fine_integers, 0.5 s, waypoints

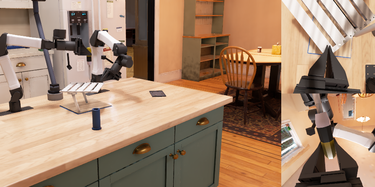R 259 100 311, 43 90 -9, -90 43 0, 27. L 324 135 155, -9 -63 -77, -99 12 1, 3. Camera 1772 -1031 548, -67 70 -25, 72 69 0
25890,9951,31127,-9294,14637,8453,2750,32415,13511,15508,16969,-19035,5996,289

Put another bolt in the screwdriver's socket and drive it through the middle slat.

25985,9359,30894,-9070,14767,8164,1750,32572,13331,15131,17206,-18979,5744,289
